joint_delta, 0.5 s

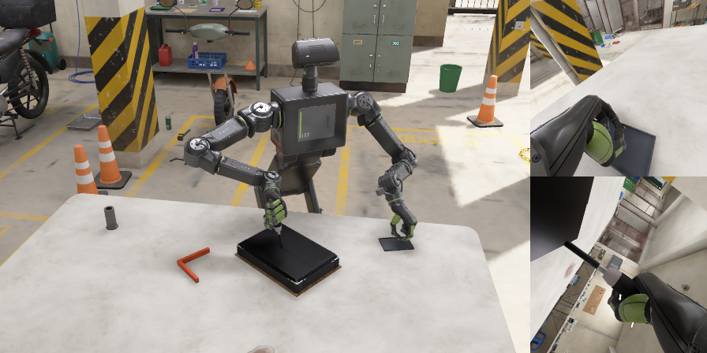R joints 69 68 -96 125 -21 -77 24, 522 -370 219, 58 -80 -15, 82 57 8, 0, tips 35 63 103, 20 37 69, 5 34 70, -9 31 64, -22 32 60. L joints 28 33 -45 106 9 -76 87, 526 161 29, 21 -29 -93, -85 -52 -3, 0, tips 18 -39 106, 19 -51 108, 6 -45 64, -10 -43 56, -22 -42 52. Torso joints 395. Base. Camera 1859 -812 1147, -84 28 -47, 32 95 -1

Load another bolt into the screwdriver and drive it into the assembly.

R485332574417636485611500t500502499i499508488m500512490r499511485l501509492 L543473514411702671370501t503482487i504517487m500500499r500500499l501500499 T503 B500500500
